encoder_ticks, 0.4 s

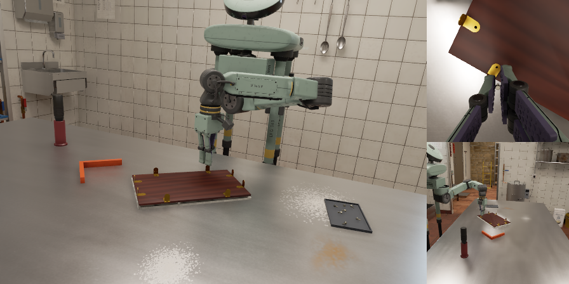R joints -67 103 78 126 73 93 -131, 600 16 62, 0 1 -100, 94 -34 -1, 6. Torso joints 544. Base. Camera 1493 331 403, -91 -30 -29, -34 94 8
1285,3216,2941,3483,2881,3100,562,6,544,0,0,2048

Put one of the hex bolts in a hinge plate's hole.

1278,3212,2943,3481,2878,3100,564,0,544,0,0,2048
